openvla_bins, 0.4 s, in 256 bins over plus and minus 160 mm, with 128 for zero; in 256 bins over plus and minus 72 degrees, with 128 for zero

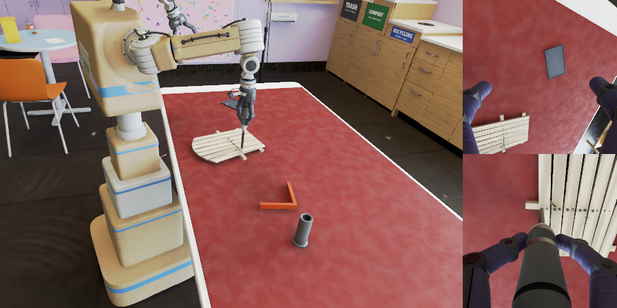R 53 -138 1261, -6 84 54, -51 -49 71, 26, tips 0 -19 145, 0 23 146. L -222 -561 1550, 31 65 70, 73 -63 26, 109, tips 0 63 146, 0 -62 147. Base. Camera 758, 6 -83 -56

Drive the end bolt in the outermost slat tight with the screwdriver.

127 131 131 128 128 128 22 128 128 128 128 128 128 128 128 129 128 128 128 220 128 128 128 128 128 128 128 128 128
